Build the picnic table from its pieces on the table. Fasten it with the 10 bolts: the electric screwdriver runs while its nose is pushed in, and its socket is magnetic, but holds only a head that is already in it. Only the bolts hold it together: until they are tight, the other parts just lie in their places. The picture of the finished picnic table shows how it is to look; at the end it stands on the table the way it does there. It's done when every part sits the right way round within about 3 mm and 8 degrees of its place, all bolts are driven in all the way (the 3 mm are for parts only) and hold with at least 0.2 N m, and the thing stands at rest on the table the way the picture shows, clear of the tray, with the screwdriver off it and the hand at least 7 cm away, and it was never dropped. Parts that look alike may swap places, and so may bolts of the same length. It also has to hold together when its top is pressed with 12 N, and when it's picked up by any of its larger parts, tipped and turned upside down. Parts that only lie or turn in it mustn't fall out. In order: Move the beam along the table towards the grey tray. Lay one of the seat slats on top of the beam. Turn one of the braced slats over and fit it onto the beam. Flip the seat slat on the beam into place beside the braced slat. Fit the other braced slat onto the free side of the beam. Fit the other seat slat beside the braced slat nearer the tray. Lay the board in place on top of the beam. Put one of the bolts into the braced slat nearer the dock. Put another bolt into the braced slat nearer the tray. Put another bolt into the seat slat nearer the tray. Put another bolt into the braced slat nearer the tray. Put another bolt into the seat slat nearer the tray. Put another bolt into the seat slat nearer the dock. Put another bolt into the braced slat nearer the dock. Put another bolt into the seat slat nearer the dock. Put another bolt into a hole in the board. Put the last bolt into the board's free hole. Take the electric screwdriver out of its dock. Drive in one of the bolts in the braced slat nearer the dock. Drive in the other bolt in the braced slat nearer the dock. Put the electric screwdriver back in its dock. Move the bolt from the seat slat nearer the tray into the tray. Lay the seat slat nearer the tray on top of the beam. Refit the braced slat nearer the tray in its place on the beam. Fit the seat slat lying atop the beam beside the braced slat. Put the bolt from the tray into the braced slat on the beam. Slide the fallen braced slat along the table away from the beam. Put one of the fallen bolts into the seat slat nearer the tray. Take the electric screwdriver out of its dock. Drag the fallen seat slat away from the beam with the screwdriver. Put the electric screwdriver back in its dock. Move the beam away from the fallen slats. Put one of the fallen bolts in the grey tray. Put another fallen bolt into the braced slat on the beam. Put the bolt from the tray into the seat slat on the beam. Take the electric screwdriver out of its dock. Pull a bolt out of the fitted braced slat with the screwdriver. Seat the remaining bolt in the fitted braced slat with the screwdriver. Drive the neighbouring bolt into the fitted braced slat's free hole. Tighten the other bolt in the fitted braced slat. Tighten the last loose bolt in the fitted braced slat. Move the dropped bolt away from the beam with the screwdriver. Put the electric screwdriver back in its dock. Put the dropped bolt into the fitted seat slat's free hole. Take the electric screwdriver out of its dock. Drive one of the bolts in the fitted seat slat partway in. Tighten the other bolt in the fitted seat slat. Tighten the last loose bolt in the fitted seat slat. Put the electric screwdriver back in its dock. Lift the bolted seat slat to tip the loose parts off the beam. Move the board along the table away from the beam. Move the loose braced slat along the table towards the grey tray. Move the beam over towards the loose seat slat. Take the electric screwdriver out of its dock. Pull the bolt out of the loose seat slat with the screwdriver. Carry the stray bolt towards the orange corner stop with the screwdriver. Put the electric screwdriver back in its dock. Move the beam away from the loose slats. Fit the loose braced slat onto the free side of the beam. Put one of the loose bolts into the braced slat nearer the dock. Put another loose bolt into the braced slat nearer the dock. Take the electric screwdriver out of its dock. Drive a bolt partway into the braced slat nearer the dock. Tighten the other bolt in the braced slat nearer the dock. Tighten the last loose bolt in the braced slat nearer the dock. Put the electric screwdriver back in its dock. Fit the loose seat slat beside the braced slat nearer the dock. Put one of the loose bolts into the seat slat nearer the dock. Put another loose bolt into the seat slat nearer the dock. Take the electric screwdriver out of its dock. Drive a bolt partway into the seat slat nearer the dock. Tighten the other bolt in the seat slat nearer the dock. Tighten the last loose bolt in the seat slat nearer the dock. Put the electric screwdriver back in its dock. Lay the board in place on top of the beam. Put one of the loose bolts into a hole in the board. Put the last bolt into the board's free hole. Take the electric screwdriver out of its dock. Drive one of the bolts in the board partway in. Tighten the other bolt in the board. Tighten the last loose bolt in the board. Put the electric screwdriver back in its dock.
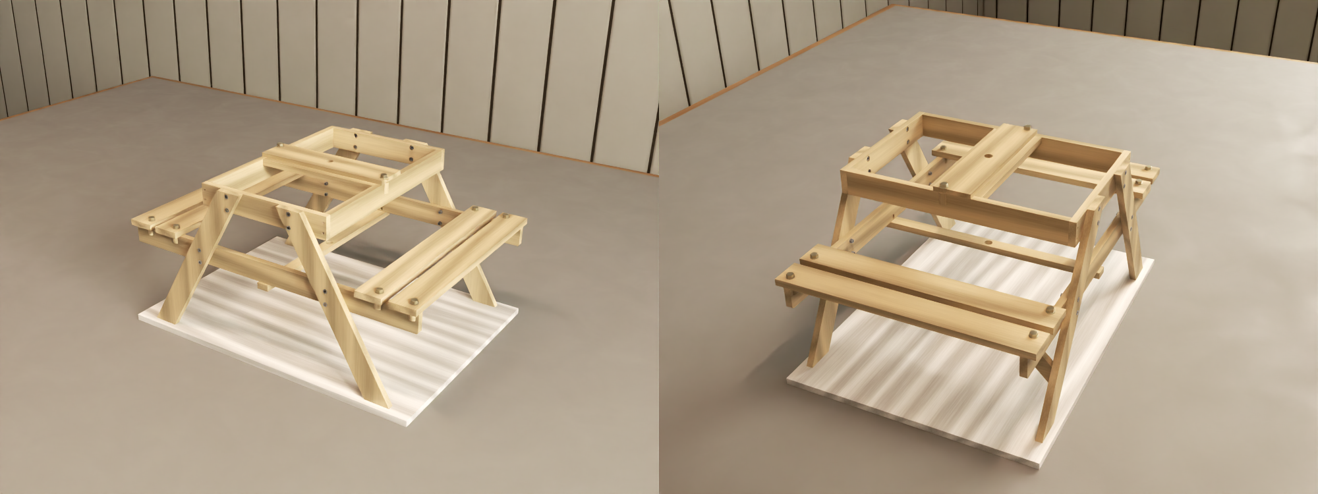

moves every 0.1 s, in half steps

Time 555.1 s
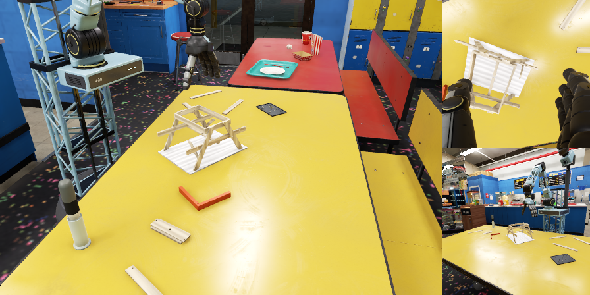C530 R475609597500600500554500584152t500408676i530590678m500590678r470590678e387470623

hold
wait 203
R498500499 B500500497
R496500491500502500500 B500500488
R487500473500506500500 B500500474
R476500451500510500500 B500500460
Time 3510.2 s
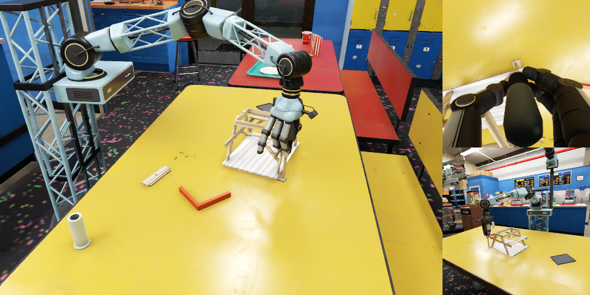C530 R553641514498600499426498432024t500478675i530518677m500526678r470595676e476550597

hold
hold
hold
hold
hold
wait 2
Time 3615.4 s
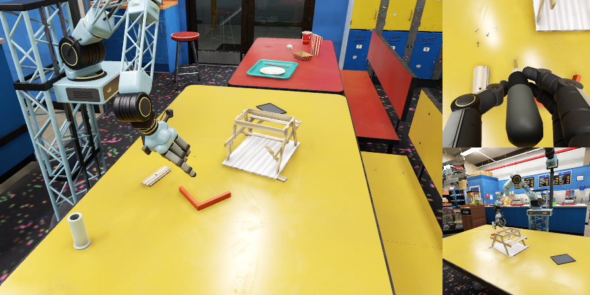C530 R456650506531586541583497444023t500478675i530519677m500525678r470595676e437504554

hold
R500498500
hold
hold
hold
R500498500
hold
hold
hold
hold
hold
hold
hold
hold
hold
Rm500479492
hold
hold
hold
hold
hold
hold
Rt500525489
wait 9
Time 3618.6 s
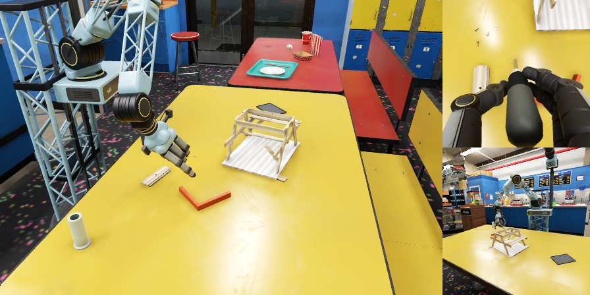C530 R456650506531586541583497444023t500478675i530519677m500525678r470595676e437504554

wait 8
R499500497
R497500494
R497500494
hold
hold
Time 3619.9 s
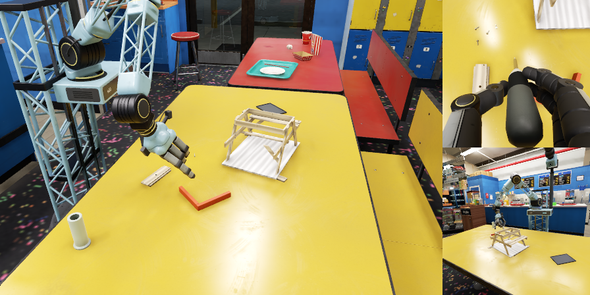C530 R456650505531586541583497444023t500478675i530519677m500525678r470595676e437504553

Ri500484495
hold
hold
hold
hold
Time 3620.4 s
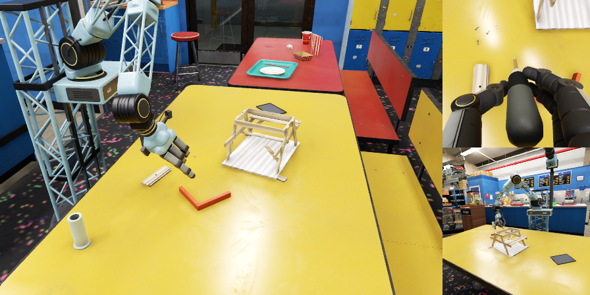C530 R456650505531586541583497444023t500478675i530519677m500525678r470595676e437504553

hold
hold
R496500498
R496500495
R496500495
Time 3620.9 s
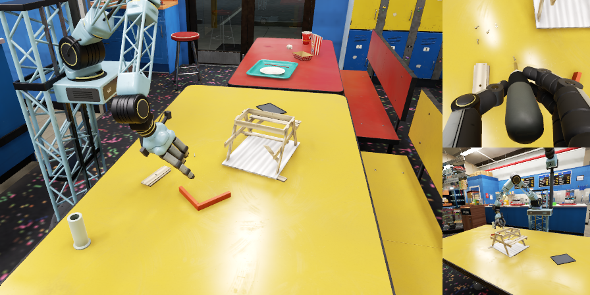C530 R455651504531586541583497444023t500479675i530519678m500525678r470595676e437505552

Ri500483494
R500498500t500524489
hold
hold
hold
hold
hold
hold
hold
hold
hold
hold
hold
hold
hold
hold
hold
hold
Ri500482494
hold
hold
hold
Ri500482493
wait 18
R500496500
R500490500
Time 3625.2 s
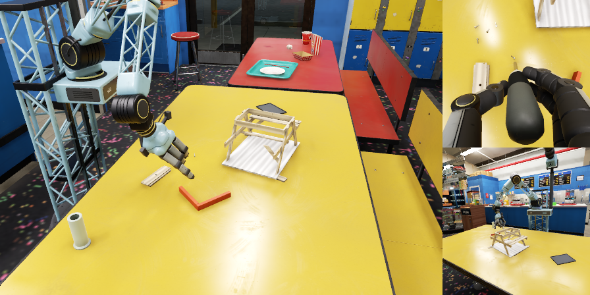C530 R455651504531586541583497444023t500479675i530519678m500525678r470595676e437505552

R499480502
R499468502
R503462506500496500500e493480521
R511460513498492499500
R525460529496486498500
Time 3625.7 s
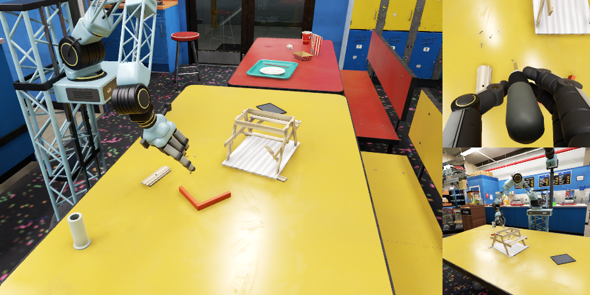C530 R456643505530586541584496446023t500479675i530519678m500525678r470595676e435500557

R539460546492478498500
R548464562488470496500e501466566
R559466577488464496500
R564466580488462496500
R564466580487462495500
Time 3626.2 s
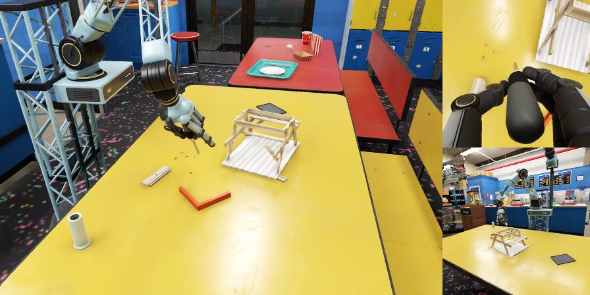C530 R468635520523589540595490469023t500479675i530519678m500525678r470595676e434490574

R563468577487462495500e494474571
R562470579487462495500
R562470579487462495500
R560468579487462495500
R560468579488462496500e491482563
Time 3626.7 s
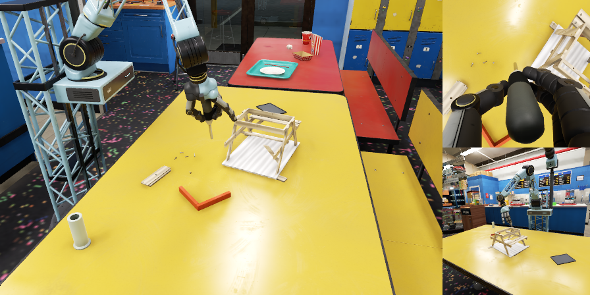C530 R486626544512593534598484510023t500479675i530519678m500525678r470595676e431483592

R563468581488464496500
R563468581487464495500
R560468578487462495500
R560468578487462495500
R562466579487462495500e494496554
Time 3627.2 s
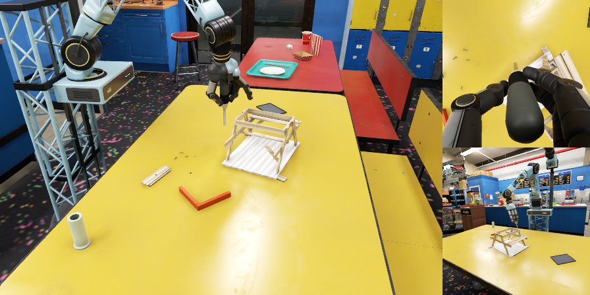C530 R503618565505597524588484545023t500479675i530519678m500525678r470595676e429480607

R558466579487462495500i500481492
R557470580487462495500
R560472579487462495500
R561470580487462495500
R560474579488464496500e508512545
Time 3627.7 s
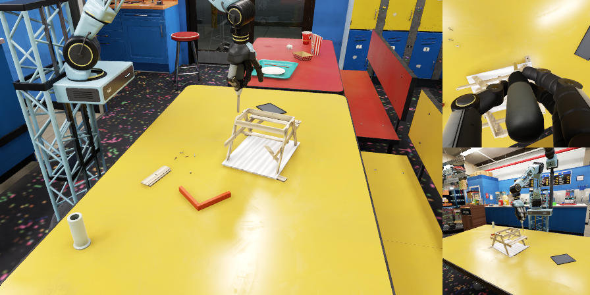C530 R519610587503599513565489575023t500479675i530519678m500525678r470595676e428481619

R552480573488468496500
R543498559490474497500
R531518539495482497500
R518542521496488498500
R507558508
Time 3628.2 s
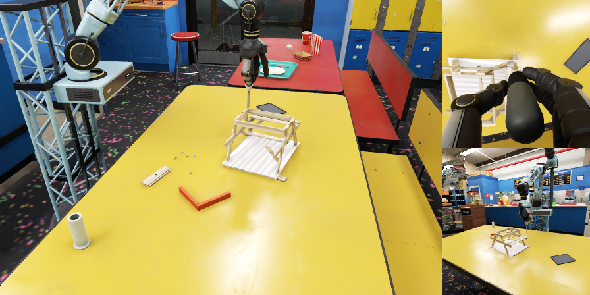C530 R530613600502600506546494588023t500479675i530519678m500525678r470595676e433486627

R501566503
R501568498
R501564498e531528505
R501556498
R499548502
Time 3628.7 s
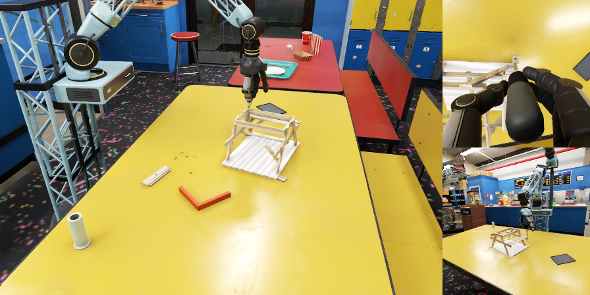C530 R530631601503600505546494589023t500479675i530519678m500525678r470595676e441493628

R500536500
R500524500
R499514502
R498506499
hold
